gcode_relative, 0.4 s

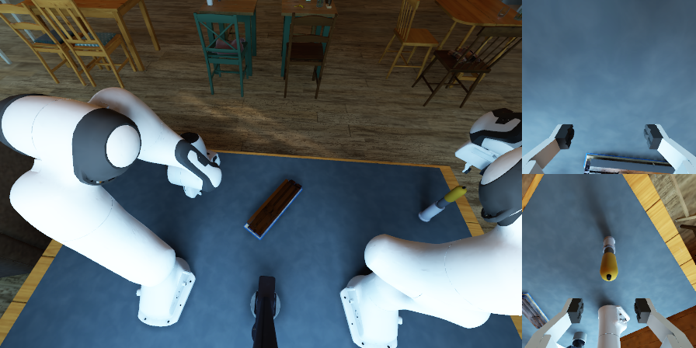R 405 -673 302, 0 0 -100, -67 -74 0, 58. L 424 294 95, 1 -1 -100, 93 -36 1, 80. Camera -87 7 904, 58 5 -81, 9 -100 0

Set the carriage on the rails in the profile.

T2 G91 G1 X8.9 Y89.8 Z2.3 A-0.1 B0.0 C4.5 S79.7
